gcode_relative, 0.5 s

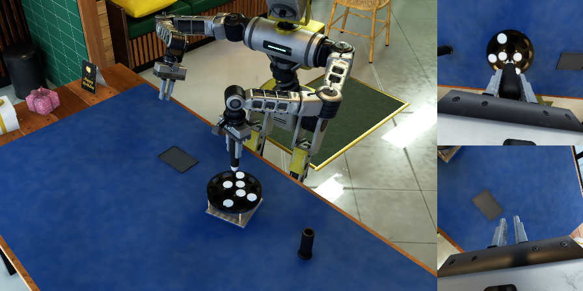R 426 -289 286, 42 -1 -91, 78 -50 37, 16. L 522 81 261, 0 0 -100, -34 -94 -1, 35. Base. Camera 1542 733 1280, -63 -44 -64, -57 82 -1

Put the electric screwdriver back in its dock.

T2 G91 G1 X1.2 Y0.9 Z32.2 A0.0 B0.0 C0.0 S24.6
